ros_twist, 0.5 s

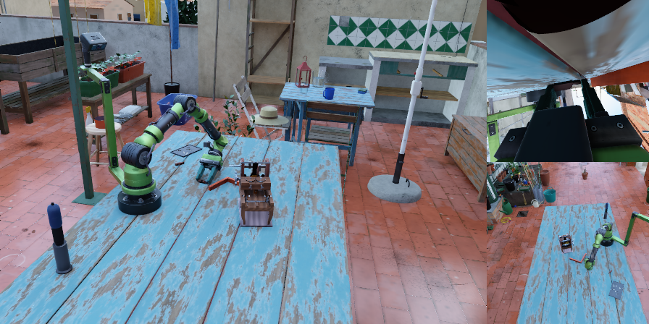R 315 42 19, -69 -49 -53, 57 -82 1, 47. Camera -461 -1364 811, 53 75 -40, 83 -56 4

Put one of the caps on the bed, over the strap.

twist: {linear: {x: -0.001, y: 0.000, z: 0.004}, angular: {x: 0.07, y: -0.10, z: 0.00}}
gripper: {position: 0.058}
